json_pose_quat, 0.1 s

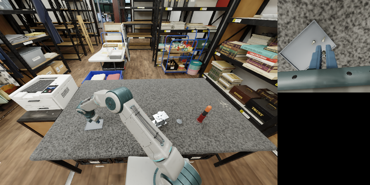R 422 510 73, 14 -7 -99, -45 -89 0, 8. Base. Camera 8 153 766, 75 2 -66, 3 -100 0
{"arm": {"position": [0.422, 0.510, 0.073], "rotation": [0.018, 0.970, -0.230, 0.078], "gripper": 0.008}, "base": [0.000, 0.000, 0.000]}

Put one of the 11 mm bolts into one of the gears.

{"arm": {"position": [0.424, 0.478, 0.078], "rotation": [0.042, 0.930, -0.350, 0.106], "gripper": 0.000}}
